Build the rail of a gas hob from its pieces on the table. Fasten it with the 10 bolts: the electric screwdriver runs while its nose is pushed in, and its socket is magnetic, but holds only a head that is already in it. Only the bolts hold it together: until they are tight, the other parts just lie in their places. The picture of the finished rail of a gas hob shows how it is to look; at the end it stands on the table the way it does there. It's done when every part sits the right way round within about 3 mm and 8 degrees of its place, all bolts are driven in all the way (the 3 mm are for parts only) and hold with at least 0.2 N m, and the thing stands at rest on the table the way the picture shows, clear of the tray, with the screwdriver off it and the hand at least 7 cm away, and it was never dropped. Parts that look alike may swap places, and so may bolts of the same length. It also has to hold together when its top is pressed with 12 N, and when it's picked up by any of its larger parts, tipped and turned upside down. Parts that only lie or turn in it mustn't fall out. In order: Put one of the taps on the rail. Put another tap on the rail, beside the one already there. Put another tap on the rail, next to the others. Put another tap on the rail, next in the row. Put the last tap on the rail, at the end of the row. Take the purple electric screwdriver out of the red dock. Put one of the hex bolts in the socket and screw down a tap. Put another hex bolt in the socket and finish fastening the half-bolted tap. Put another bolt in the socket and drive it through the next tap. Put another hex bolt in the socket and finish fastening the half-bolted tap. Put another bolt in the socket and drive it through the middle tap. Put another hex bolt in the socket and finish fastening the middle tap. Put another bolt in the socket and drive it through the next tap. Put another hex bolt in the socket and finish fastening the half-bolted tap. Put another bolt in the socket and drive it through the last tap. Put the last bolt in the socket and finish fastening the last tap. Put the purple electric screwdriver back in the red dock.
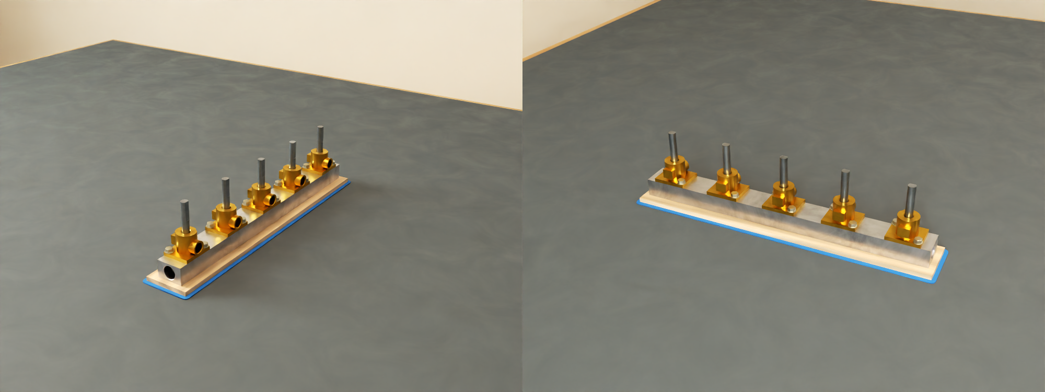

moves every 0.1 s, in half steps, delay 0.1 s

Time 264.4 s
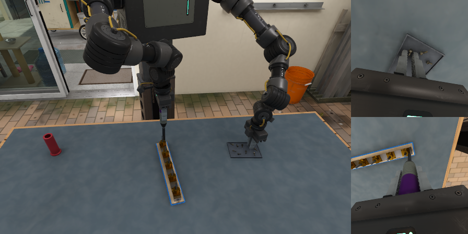C539 R488646429500600500475500597032e456552384 L593691428500600500527500404012e614589476

hold
hold
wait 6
R500502500
R500506500 L498502499
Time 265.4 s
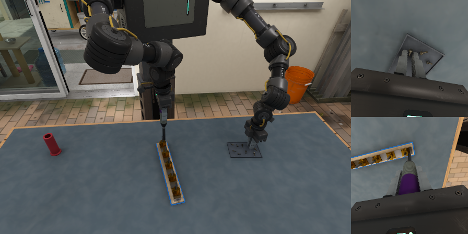C539 R488646429500600500475500597032e456552384 L593691428500600500527500404012e614589476

R500508500
R500508500
R500508500
R498510499
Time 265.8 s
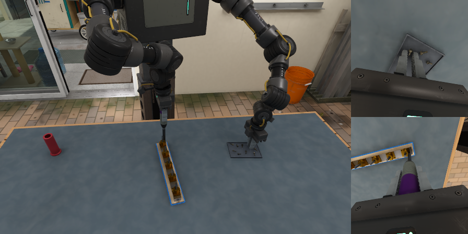C539 R488648429500600500475500597032e456554384 L593691428500600500527500404011e614589476

R497514501 L500502500500500500488
R497516501e499510502
hold
R498514499
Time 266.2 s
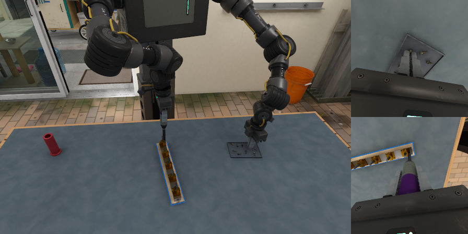C539 R488649429500600500475500597032e456554384 L593691428500600500527500404002e613589476

hold
R498514499
hold
hold
